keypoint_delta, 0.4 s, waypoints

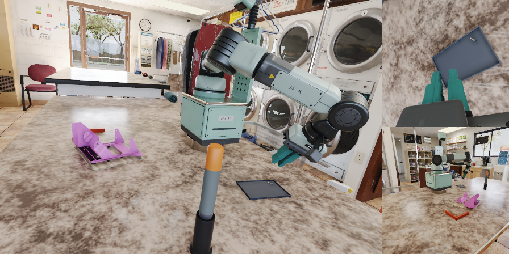R 289 243 570, -32 81 49, 91 40 -7, 12. Camera 371, 3 28 96, 99 -10 0

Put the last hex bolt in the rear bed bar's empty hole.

R532537527482492494481482521
